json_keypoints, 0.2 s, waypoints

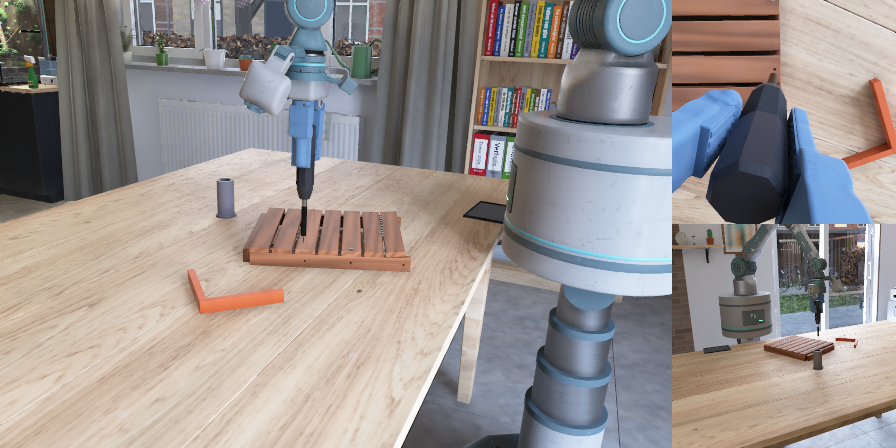R 492 272 202, 2 1 -100, -8 100 1, 29. Base. Camera 65 1122 405, 37 -87 -32, -92 -40 3
{"arm": {"points": [489.5, 270.9, 322.2, 494.2, 247.9, 202.0, 490.3, 296.8, 202.5]}, "base": [0.0, 0.0, 0.000]}

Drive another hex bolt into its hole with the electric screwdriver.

{"arm": {"points": [486.4, 270.4, 319.1, 490.1, 261.4, 199.1, 488.5, 281.4, 199.2]}, "base": [0.0, -0.1, 0.000]}
